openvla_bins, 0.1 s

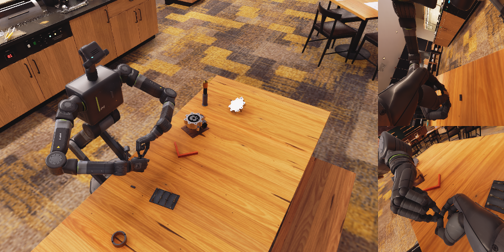R -283 191 1667, -16 -14 98, 97 16 18, 1, tips 17 35 106, 19 56 108, 7 45 63, -10 43 56, -22 42 51. L -280 168 1655, -16 98 9, 96 14 22, 0, tips 16 -35 125, 17 -56 126, 7 -45 64, -10 -42 58, -21 -41 52. Base. Camera 1383, -2 -74 -67

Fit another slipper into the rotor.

128 129 127 128 128 128 5 128 128 128 128 129 129 128 128 128 128 128 128 128 128 128 128 128 128 128 128 128 0 128 128 128 128 128 128 128 128 128 128 128 128 128 128 128 128 128 128
